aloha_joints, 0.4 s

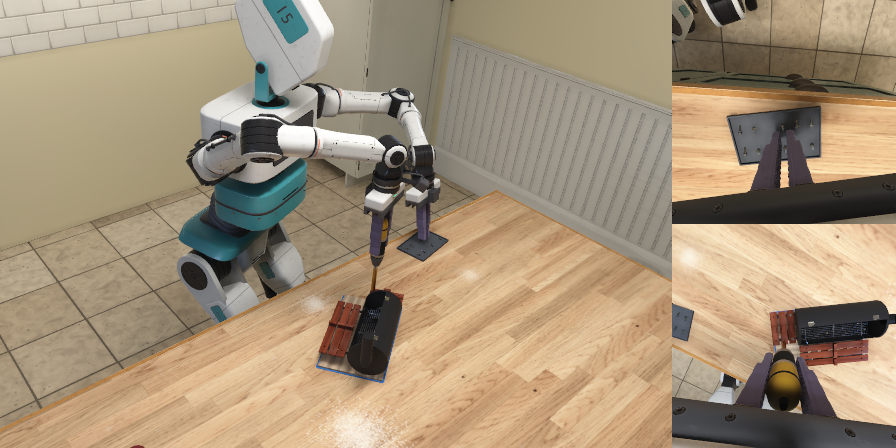R joints 129 24 -125 91 -54 76 52, 477 -133 207, 0 0 -100, 0 -100 0, 36. L joints 81 52 -91 108 -106 78 -131, 477 231 30, 17 -2 -99, 14 99 0, 9. Torso joints 288. Base. Camera 935 -1310 1094, -37 75 -55, 88 48 6
[1.405, 0.913, -1.581, 1.891, -1.842, 1.358, -2.280, 0.07, 2.256, 0.418, -2.176, 1.592, -0.936, 1.327, 0.899, 0.28, 0.288, 0.000, 0.000, 0.000]

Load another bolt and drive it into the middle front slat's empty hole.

[1.393, 0.913, -1.587, 1.885, -1.854, 1.344, -2.282, 0.08, 2.245, 0.416, -2.180, 1.585, -0.944, 1.318, 0.897, 0.20, 0.288, 0.000, 0.000, 0.000]
